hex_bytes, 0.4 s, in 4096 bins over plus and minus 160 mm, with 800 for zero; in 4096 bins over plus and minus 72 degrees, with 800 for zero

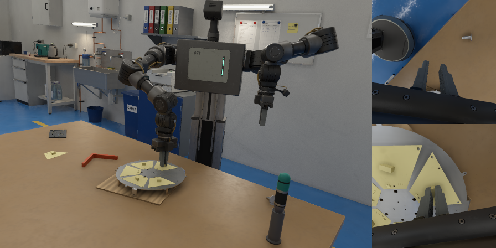R -61 539 1261, 1 100 0, 76 0 64, 7. L 349 307 1237, -1 100 -1, -10 -2 -99, 22. Base. Camera 1353, 2 26 96, 100 -7 0

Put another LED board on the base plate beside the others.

80380381E80C80A804CDD800800800800800800CDD800800800
